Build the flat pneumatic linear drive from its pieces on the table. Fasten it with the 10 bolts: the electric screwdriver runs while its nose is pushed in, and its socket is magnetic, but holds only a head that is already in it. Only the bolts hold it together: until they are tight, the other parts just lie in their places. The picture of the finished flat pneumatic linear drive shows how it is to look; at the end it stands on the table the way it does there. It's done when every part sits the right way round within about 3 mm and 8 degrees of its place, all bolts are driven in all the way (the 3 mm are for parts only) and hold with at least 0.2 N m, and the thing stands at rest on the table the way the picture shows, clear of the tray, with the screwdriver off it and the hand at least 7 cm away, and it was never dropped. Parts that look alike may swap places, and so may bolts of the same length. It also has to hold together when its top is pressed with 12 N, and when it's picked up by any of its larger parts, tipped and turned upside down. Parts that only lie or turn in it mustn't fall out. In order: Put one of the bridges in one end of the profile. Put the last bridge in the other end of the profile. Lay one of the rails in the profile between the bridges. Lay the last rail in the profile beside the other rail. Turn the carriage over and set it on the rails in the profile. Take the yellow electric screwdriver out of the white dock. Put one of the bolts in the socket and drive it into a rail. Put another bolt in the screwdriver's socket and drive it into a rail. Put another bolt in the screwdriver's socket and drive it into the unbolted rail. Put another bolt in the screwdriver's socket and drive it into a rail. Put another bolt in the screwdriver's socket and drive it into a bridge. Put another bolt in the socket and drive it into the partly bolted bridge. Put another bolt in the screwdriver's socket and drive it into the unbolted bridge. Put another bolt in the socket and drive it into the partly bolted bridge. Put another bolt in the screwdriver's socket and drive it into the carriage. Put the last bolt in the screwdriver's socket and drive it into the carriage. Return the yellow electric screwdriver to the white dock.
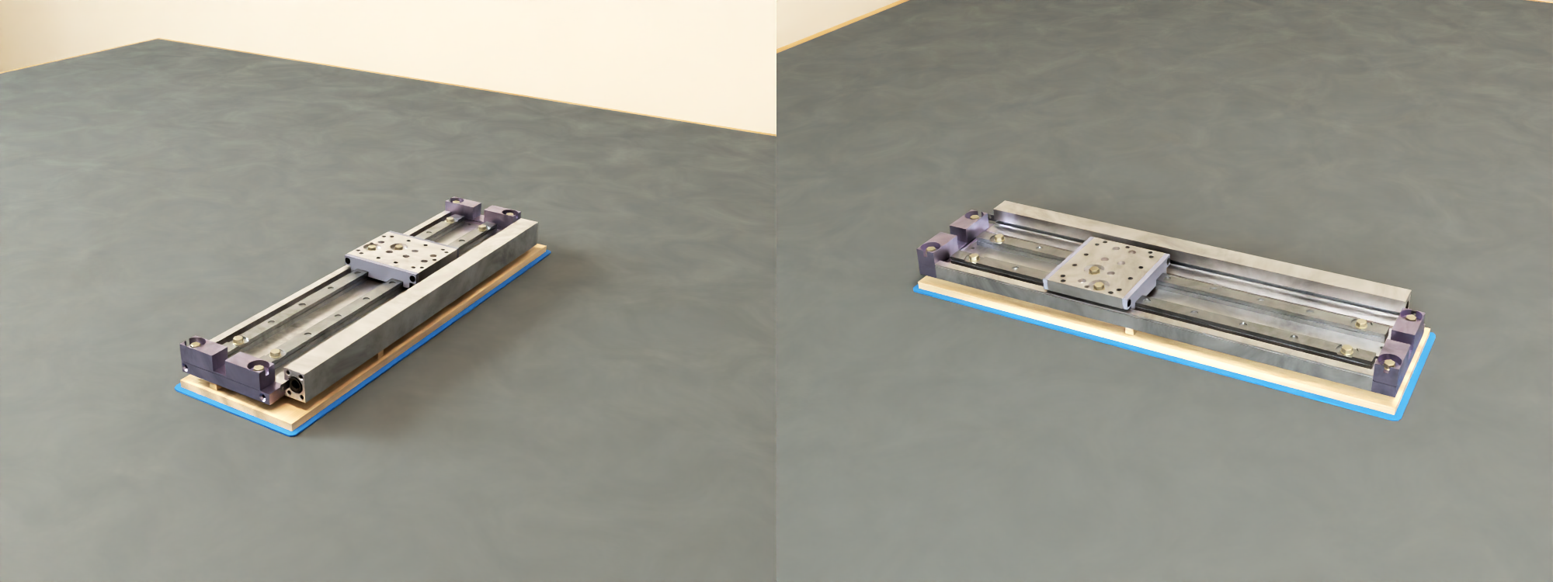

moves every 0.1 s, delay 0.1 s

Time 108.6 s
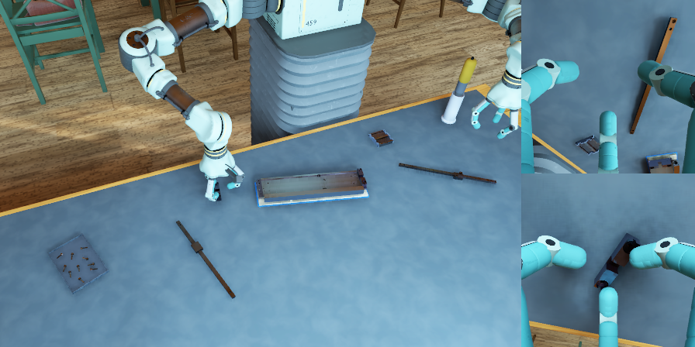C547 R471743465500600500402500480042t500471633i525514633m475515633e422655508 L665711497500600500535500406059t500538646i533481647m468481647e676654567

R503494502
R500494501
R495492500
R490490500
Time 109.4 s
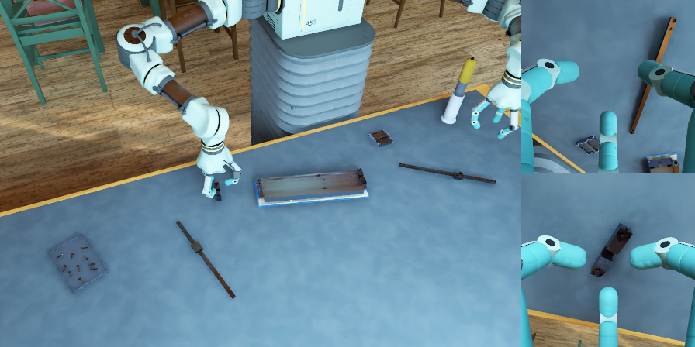C547 R469738465500600500402500480042t500471633i525514633m475515633e420654510 L665711497500600500535500406059t500538646i533481647m468481647e676654567

hold
hold
hold
hold
hold
hold
hold
hold
R500498501
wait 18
R500499501t500501500
R500502500t500503499i497498499m503498499
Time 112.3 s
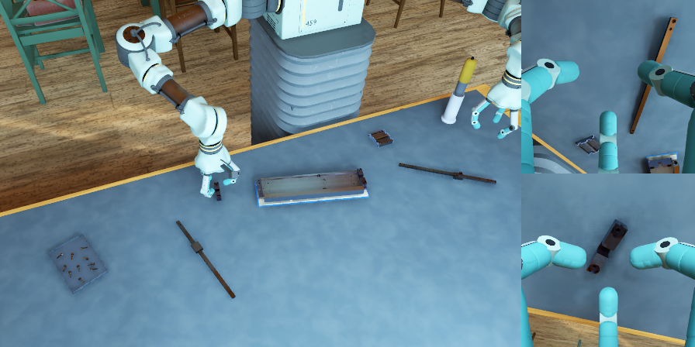C547 R468738465500600500402500480042t500471633i525514633m475515633e420654510 L665711497500600500535500406059t500538646i533481647m468481647e676654567

R500506500t500504499i495497498m505497498
R500511500t500504498i494497497m505497497
R499514500t500504499i495497498m504497498
R499514500m503498499
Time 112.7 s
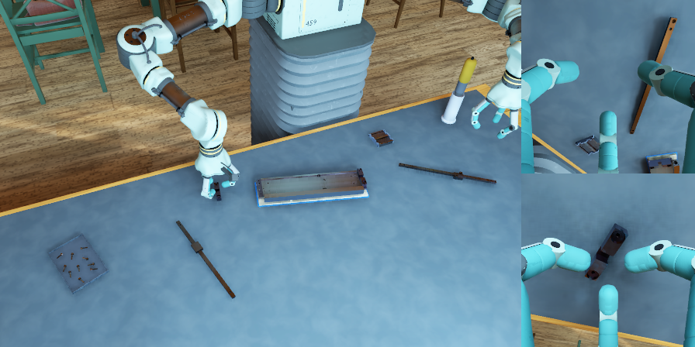C547 R468741464500600500402500480031t500475631i520512630m479512630e421654509 L665711497500600500535500406059t500538646i533481647m468481647e676654567

R499512501t500502500
R500507501t500502500i498499500m503499500
R500504501t500498502i503502503m498501503
hold
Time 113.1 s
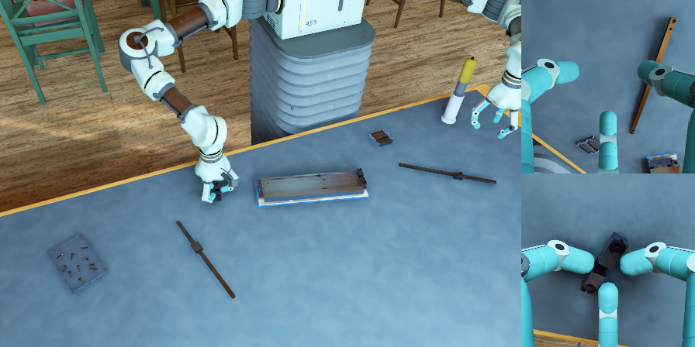C547 R468746464500600500402500480025t500478631i517510630m482510630e422656509 L665711497500600500535500406059t500538646i533481647m468481647e676654567

R500500501t500498501
hold
Rt500506500i496497500m504498500
hold
Rt500505500i496497500m504498500
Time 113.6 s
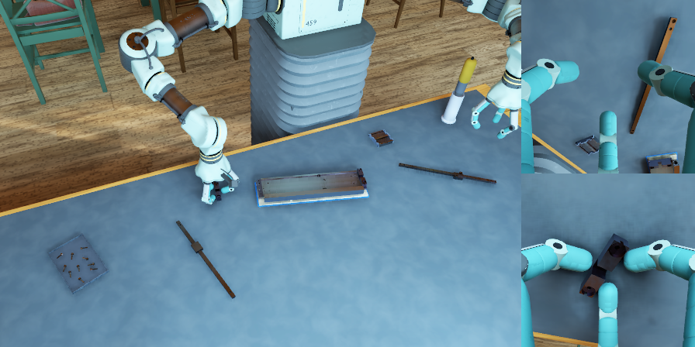C547 R468746464500600500402500480029t500477633i520511633m480511633e422656508 L665711497500600500535500406059t500538646i533481647m468481647e676654567

Rt500504500i495498500m504498500
Rt500503500i495498500m504498500
Rt500499500i495498500m504497500
Ri500499500m504497500
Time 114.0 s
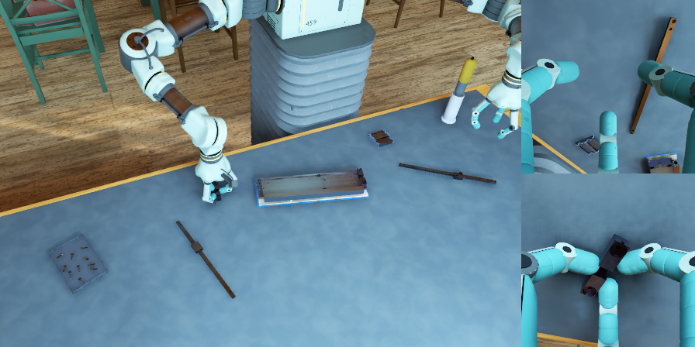C547 R468746464500600500402500480017t500483633i514508633m485509633e422656508 L665711497500600500535500406059t500538646i533481647m468481647e676654567

Rm502498500
Rt500503499i497498498m502499498
Rt500506497i494496496m504498496
hold
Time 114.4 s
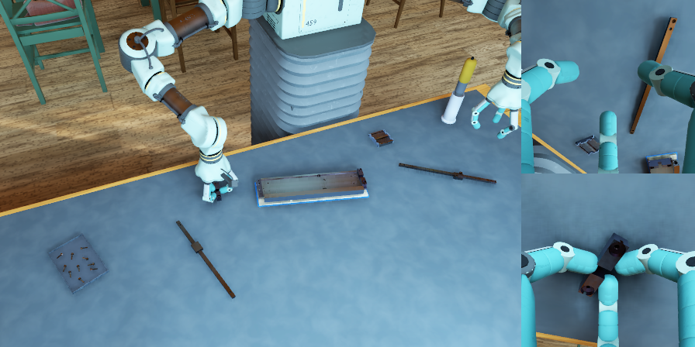C547 R468746464500600500402500480015t500482633i513507633m488507633e422656508 L665711497500600500535500406059t500538646i533481647m468481647e676654567

Rm503497498
Ri498496498
hold
R501498501i499496499m501496499
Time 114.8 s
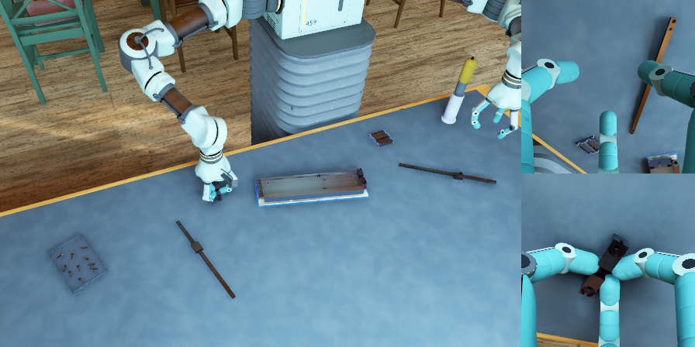C547 R468746464500600500402500480011t500483633i509507631m490507631e422656508 L665711497500600500535500406059t500538646i533481647m468481647e676654567

R501495501t500505497
R501490501
R500482501i498497498m502497498
R500478502
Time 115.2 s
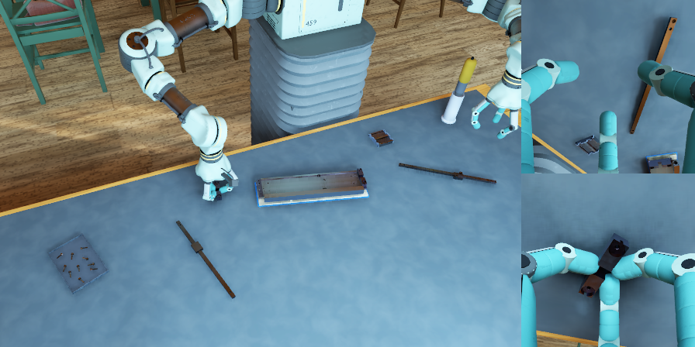C547 R468745464500600500402500480011t500483633i509507631m490507632e421656509 L665711497500600500535500406059t500538646i533481647m468481647e676654567

R500478502
R500484502
hold
R500496501
